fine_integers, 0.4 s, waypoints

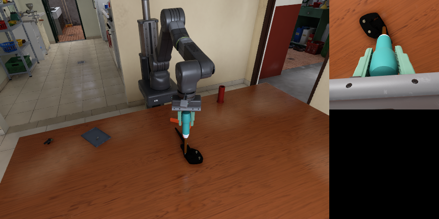R 708 -94 207, -1 1 -100, -43 -90 0, 37. Base. Camera 1305 -374 703, -80 25 -55, 33 94 -4
70778,-9379,20681,-30597,6919,166,3742,0,0,0

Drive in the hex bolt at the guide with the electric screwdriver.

70673,-9202,20366,-30679,6938,72,143,4,-5,2
